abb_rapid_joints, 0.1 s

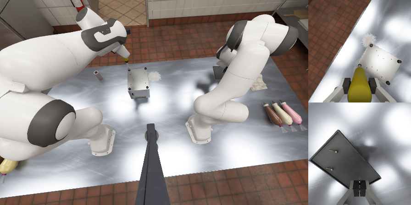R joints -20 30 -17 126 20 26 -186, 485 -706 49, 0 0 -100, -73 -69 0, 2. L joints -20 -24 43 140 48 44 -67, 504 120 352, 25 -39 -89, -86 -51 -2, 32. Camera -102 -6 889, 39 -4 -92, -11 -99 0
T_ROB_R: MoveAbsJ [-20.2,30.4,-17.1,125.9,20.1,26.1,-186.3], vmax, fine, tool0;
T_ROB_R: g_MoveTo 1.6;
T_ROB_L: MoveAbsJ [-19.6,-24.0,43.0,140.0,47.8,43.6,-67.2], vmax, fine, tool0;
T_ROB_L: g_MoveTo 32.4;

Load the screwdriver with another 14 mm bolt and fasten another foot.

T_ROB_R: MoveAbsJ [-19.8,29.5,-16.9,126.5,21.6,27.4,-183.1], vmax, fine, tool0;
T_ROB_R: g_MoveTo 0.0;
T_ROB_L: MoveAbsJ [-19.5,-23.4,43.1,140.0,48.1,43.3,-67.4], vmax, fine, tool0;
T_ROB_L: g_MoveTo 0.0;
